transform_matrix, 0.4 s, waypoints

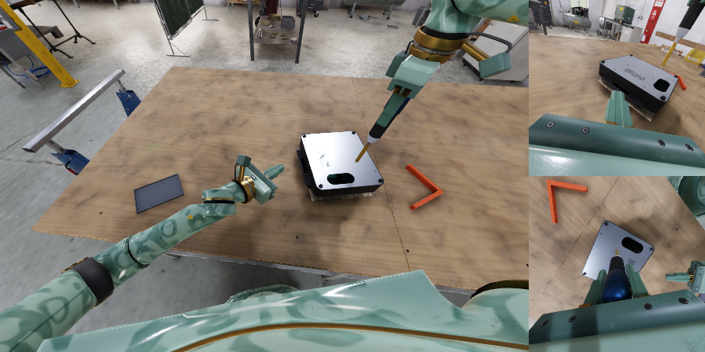R 455 -336 279, -2 0 -100, -61 79 1, 35. L 469 -103 106, 54 -80 -25, -83 -56 0, 0. Base. Head -9 56. Camera 166 -11 530, 55 -8 -83, -15 -99 0
right matrix: -0.791 -0.612 -0.016 0.455 -0.612 0.791 -0.002 -0.336 0.014 0.008 -1.000 0.279; gripper: 0.035
left matrix: 0.137 -0.831 0.540 0.469 -0.206 -0.557 -0.804 -0.103 0.969 -0.001 -0.248 0.106; gripper: 0.000
base: 0.000 0.000 0.000
head: -0.152 0.975

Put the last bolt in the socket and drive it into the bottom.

right matrix: -0.791 -0.612 -0.020 0.435 -0.612 0.791 -0.006 -0.401 0.019 0.007 -1.000 0.272; gripper: 0.000
left matrix: 0.137 -0.831 0.540 0.469 -0.206 -0.557 -0.805 -0.103 0.969 -0.001 -0.247 0.106
